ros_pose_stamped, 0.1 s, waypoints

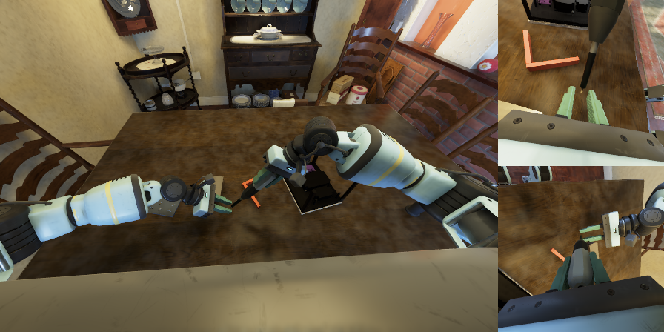R 426 -63 217, 0 57 -82, 1 82 57, 33. L 427 55 68, 0 -73 -69, -100 0 0, 24. Base. Camera 145 -5 630, 64 -4 -77, -6 -100 0
right_pose: {position: {x: 0.4264, y: -0.0631, z: 0.2171}, orientation: {x: 0.004, y: 0.954, z: 0.299, w: 0.001}}
right_gripper: {position: 0.0326}
left_pose: {position: {x: 0.4266, y: 0.0547, z: 0.0677}, orientation: {x: 0.649, y: -0.650, z: 0.279, w: 0.281}}
left_gripper: {position: 0.0238}
base: {forward: 0.0000, left: 0.0000, turn_left: 0.000}

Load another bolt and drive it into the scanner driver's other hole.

right_pose: {position: {x: 0.4270, y: -0.0692, z: 0.2250}, orientation: {x: 0.006, y: 0.955, z: 0.295, w: 0.003}}
right_gripper: {position: 0.0223}
left_pose: {position: {x: 0.4271, y: 0.0627, z: 0.0628}, orientation: {x: 0.649, y: -0.650, z: 0.279, w: 0.279}}
left_gripper: {position: 0.0268}
base: {forward: 0.0000, left: -0.0004, turn_left: 0.000}
